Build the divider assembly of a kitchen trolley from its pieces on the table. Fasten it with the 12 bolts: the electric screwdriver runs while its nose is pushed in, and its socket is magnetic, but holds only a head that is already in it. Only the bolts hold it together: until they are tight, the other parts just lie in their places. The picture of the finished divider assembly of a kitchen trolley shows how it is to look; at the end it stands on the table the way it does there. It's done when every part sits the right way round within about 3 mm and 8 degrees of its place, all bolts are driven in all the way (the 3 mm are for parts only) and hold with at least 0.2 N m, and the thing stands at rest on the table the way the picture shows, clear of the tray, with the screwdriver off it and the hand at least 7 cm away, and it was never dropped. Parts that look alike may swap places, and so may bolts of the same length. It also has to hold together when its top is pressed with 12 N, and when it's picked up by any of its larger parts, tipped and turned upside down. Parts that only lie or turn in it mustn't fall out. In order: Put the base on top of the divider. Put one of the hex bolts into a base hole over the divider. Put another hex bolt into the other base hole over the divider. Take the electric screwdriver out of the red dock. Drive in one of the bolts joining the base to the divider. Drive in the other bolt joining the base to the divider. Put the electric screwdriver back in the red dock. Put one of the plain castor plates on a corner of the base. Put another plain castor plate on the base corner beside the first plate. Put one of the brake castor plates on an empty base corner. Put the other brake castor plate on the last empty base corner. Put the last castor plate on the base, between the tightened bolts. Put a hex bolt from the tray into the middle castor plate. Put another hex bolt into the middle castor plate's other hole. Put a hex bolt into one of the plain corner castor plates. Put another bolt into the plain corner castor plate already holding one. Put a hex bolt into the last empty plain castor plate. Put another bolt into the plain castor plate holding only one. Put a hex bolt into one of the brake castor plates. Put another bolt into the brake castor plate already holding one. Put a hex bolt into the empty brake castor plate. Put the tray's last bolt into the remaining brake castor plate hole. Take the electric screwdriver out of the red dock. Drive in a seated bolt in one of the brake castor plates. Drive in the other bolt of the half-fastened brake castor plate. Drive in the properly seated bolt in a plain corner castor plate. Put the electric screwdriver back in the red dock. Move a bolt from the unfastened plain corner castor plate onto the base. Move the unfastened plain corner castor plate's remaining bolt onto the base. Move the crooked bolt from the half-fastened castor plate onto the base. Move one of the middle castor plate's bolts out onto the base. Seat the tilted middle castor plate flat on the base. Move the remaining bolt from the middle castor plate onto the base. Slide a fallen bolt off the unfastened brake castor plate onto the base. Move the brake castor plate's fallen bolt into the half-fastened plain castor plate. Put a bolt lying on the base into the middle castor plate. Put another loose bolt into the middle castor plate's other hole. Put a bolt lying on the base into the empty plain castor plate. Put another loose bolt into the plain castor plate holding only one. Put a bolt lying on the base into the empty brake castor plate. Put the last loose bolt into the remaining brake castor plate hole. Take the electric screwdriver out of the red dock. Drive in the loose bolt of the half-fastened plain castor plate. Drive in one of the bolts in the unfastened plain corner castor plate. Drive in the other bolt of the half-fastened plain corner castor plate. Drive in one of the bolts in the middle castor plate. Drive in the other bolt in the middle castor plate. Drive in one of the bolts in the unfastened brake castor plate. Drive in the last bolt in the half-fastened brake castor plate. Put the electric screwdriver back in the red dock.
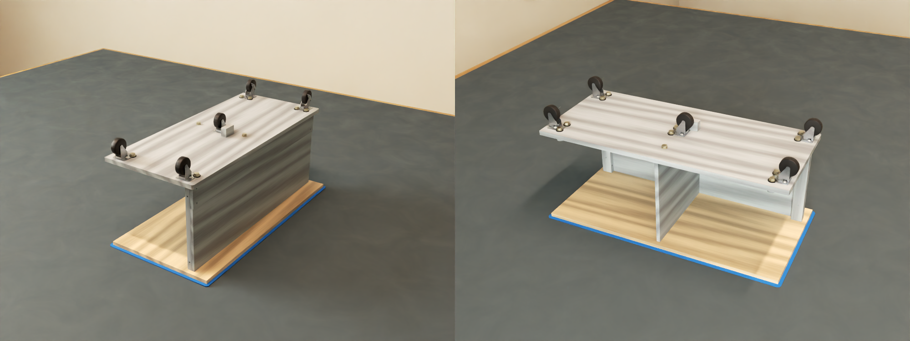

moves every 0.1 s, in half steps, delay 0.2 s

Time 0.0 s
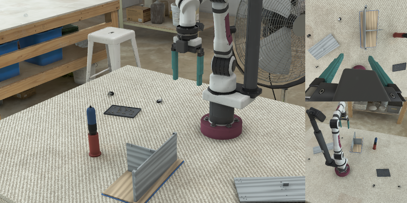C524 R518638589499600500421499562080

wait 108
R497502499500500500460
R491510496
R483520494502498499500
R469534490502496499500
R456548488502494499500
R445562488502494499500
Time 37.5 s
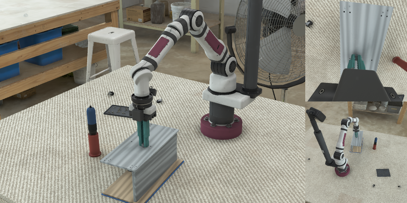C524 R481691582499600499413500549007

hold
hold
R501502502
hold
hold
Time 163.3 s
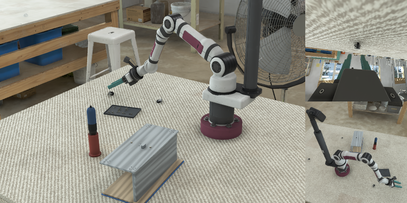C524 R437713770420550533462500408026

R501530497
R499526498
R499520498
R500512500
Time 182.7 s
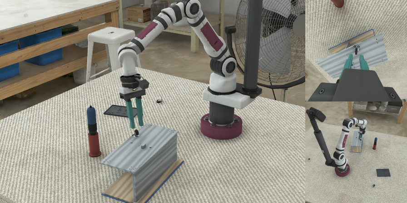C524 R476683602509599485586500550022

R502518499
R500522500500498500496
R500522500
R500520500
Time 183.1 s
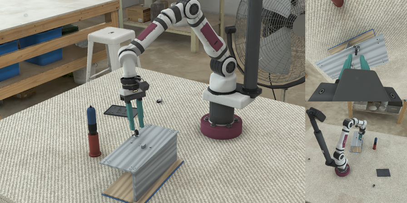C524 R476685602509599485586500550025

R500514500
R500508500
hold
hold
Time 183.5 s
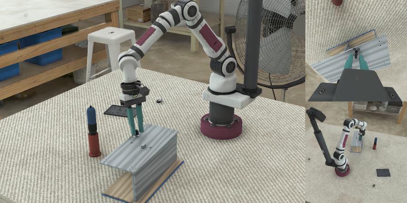C524 R476689602509599485586500551020

R500500500502500499480
hold
hold
hold
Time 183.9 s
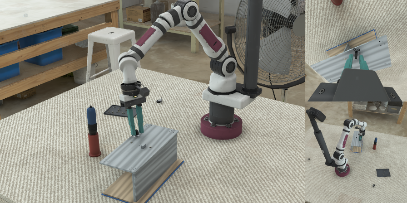C524 R476690602509599486586499551020

hold
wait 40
R500498500
R499494498
R498490497500502500500
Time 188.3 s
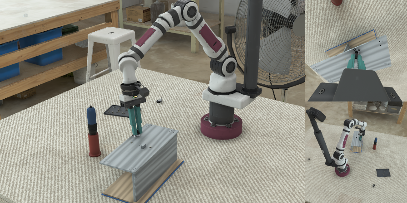C524 R476690602509599486586499551009

R495484484500510500500
R491480468501520497500
R487480445502530496500
R485482426503540498500
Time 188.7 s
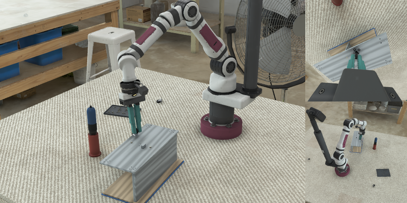C524 R475687599509599486588499547009

R485490410503548501500
R486498400501552502500
R487500394499554503500
R489500393498556504500
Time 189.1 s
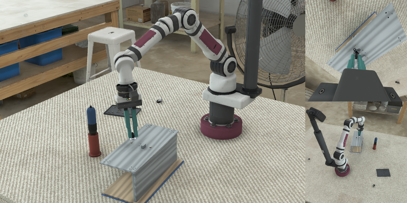C524 R473684583506599487598496518009

R493502396496556505500
R495504399495556507500
R497508414495550507500
R499512434495540507500
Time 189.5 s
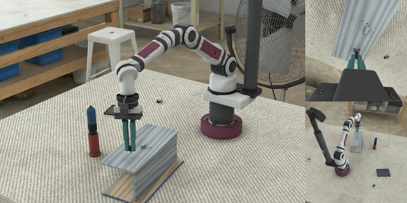C524 R472684561499599486597498477009

R498512457497528506500
R499508475498518504500
R499506487
hold
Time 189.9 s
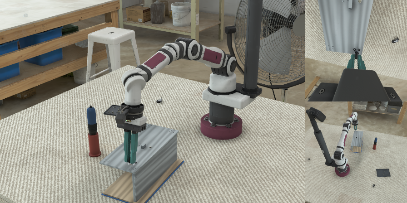C524 R472686549491599486588501453009

hold
hold
hold
hold
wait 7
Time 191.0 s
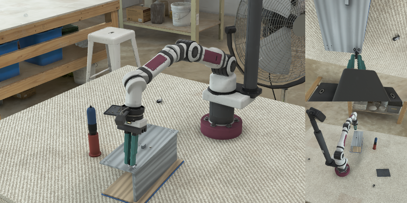C524 R472687548490598485587501451009

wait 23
R500502500
R500506500503500501500
R500508500
R500508500
R498504501502500499500
R500502500
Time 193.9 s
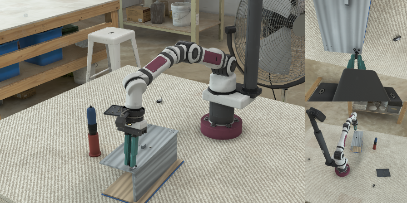C524 R472688548490599487587502451009

hold
hold
hold
hold
hold
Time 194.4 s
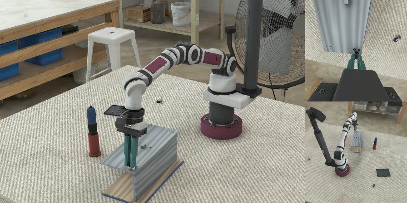C524 R472689548491599487587502451009

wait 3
R498502501
hold
R500504500
R500506500
R500506500
R500504500
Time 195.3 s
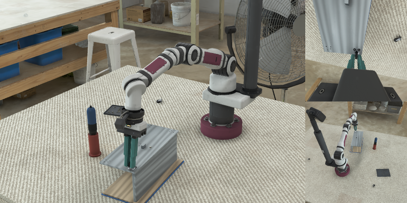C524 R472689548491599487587502451009

R500504500
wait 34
R498502501501500502514
R498502501501500502507
hold
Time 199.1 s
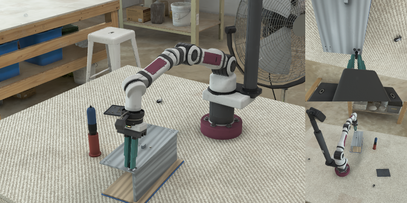C524 R472690548491599487587502451009

hold
R500498500
R500492500
R500482500500498500510
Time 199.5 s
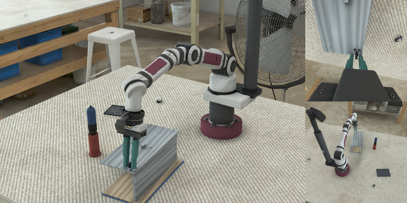C524 R471690548490599487587503451016

R500472500
R500466500
R500472500
R500482500
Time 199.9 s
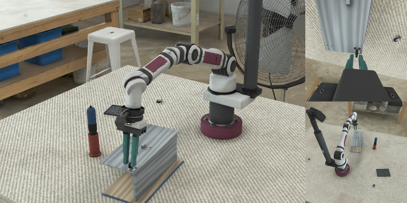C524 R471686548490599487588503452017

R500492500
hold
hold
hold
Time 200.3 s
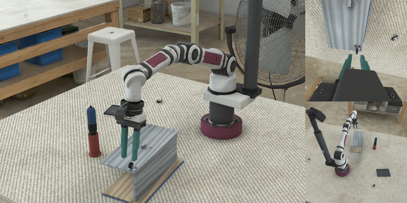C524 R471682548490599487588503452026

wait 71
R502498499500498500511
R507496496500490500500
R516492491501478502500
R526490485501466502500
R538494482503452501500
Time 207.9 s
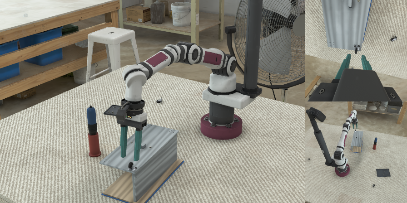C524 R473682547491599487590503456037

R551502480504440500500
R557514479506434499500
R561526478505432497500
R562536480506432494500
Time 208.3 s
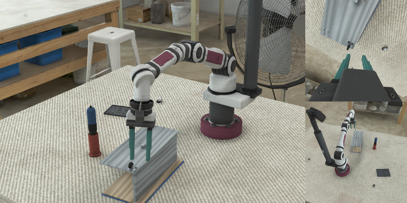C524 R481681544494599487600505493037

R563540482506432494500
R562544483503432494500
R561546481501432495500
R560548479501432495500
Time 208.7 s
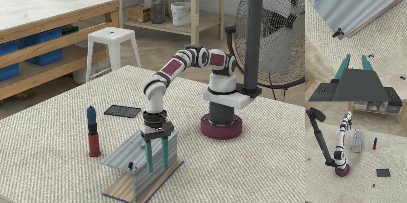C524 R494689540503600491591501542037

R560550479499432494500
R561554481498432492500
R560554479496432493500
R556554481494436494500
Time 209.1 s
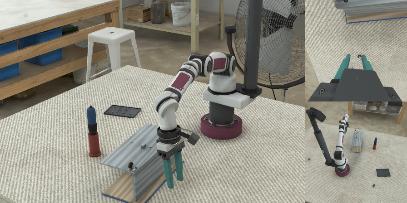C524 R507699536511599495559498581037

R549548485495444496500
R540538489495454496500
R526526492496468498500
R515514494496482498500
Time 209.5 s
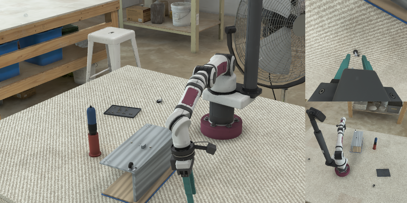C524 R518710532516599499518499598037

R505504497
hold
hold
R500500500
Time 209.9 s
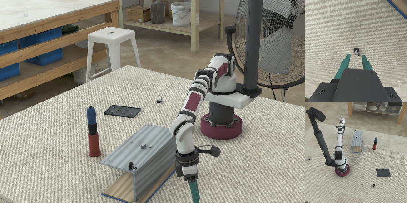C524 R521713532517599498506500600037

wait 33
R500502500
R500508500500500500492
R500516500500502500500
R500524500
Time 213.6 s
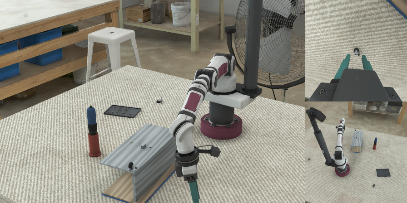C524 R521713532517598498507501600037

R500530500501502502500
R499534498
R499530498500502500500
R500524500
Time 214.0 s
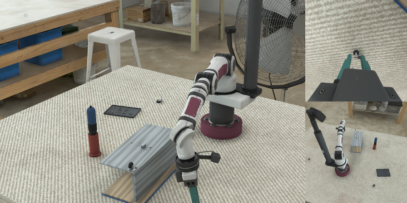C524 R521719532517599499508500600029

R500516500
R500510500
hold
hold
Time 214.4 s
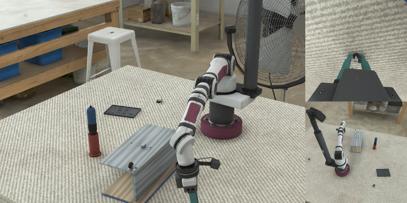C524 R521723532517599499509500600029

R502500499500500500471
hold
R500500500
hold
hold
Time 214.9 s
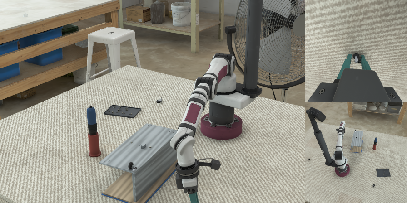C524 R521724531517599499509500600029

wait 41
R500496500
R497490499
R490480503503500505500
R482472508509502511500
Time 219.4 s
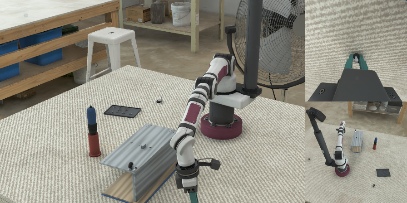C524 R521723531517599498509500600019

R469464518515504522500
R457460529520508535500
R447454535525508548500
R442450540527508558500
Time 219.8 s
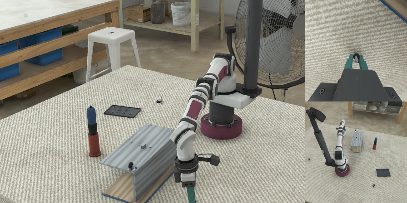C524 R517718533509600503511496599019

R442446543527508563500
R443442542526506566500
R446438543526506568500
R449434543526504568500
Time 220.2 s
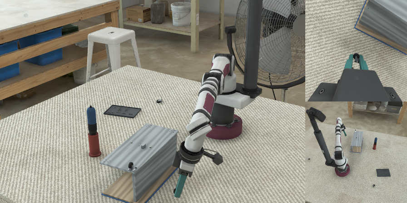C524 R505707541472594520520486597019

R451434542526504568500
R453438543524504569500
R453444543522502570500
R450450538521498569500
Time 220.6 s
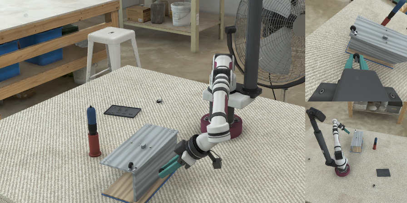C524 R494693549434566535532483593019

R453466531517496566500
R456486528513494562500
R464502521509492552500
R473514513506492538500
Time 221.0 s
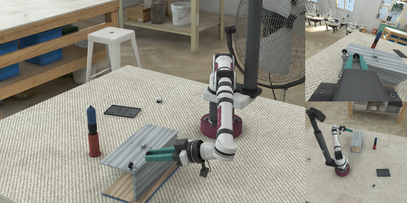C524 R484683557412523540539489591019

R485518506503494521500
R495516503502498508500
R498510501501500502500
hold
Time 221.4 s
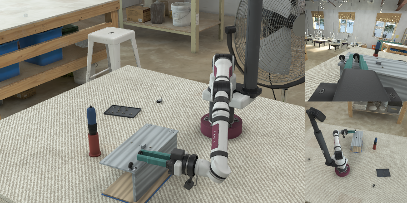C524 R478685560407495536537496593019

hold
hold
hold
hold
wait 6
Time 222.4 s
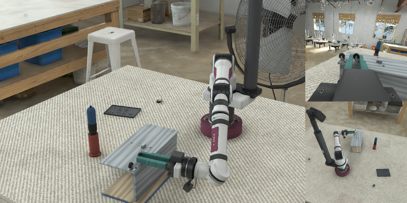C524 R478686560407494536537496593019

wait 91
R500502500
R500506500501502502500
R498508501501504502500
R498510501
R500510500501500502500
R500508500501500502514
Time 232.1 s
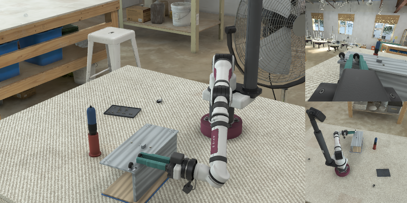C524 R477687560408494538538496592019

R500504500500500500510
hold
hold
hold
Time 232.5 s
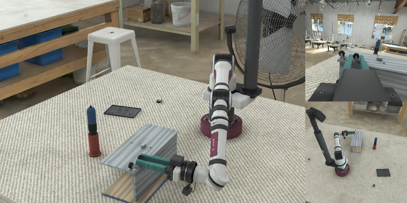C524 R477689560408493538539496592030

R502496499
R505492497
R509486495502500499500
R512482493504500495494
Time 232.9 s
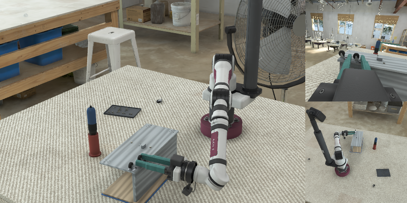C524 R478689560408493538538496592029

R511478491510498485500
R509476488517494474500
R503478485522490462500
R497486483525486451500
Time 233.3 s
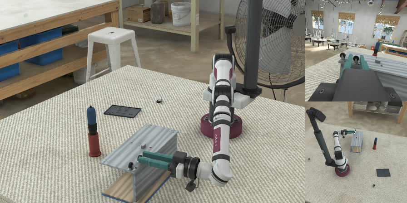C524 R480685558407496537537491592023

R494492485525480444500
R494496485523474440500
R492496491518470439500
R491494496515468438500
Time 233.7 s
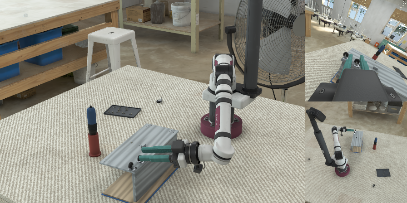C524 R479682555406521528520464591023

R492496502512466440500
R492500509509466439500
R495502512503464441500
R499504510498462444500
